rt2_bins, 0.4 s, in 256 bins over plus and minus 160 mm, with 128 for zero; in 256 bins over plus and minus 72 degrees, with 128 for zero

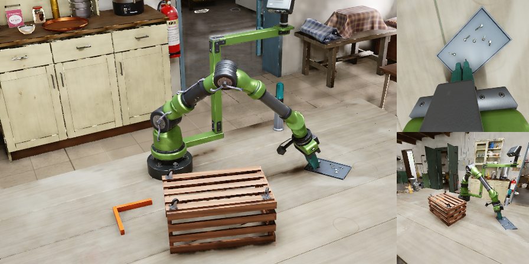R 253 467 20, 1 42 -91, 100 -3 0, 6. Camera 1514 -548 981, -81 36 -46, 42 90 -4

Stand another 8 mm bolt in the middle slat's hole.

0 128 128 137 128 128 128 255
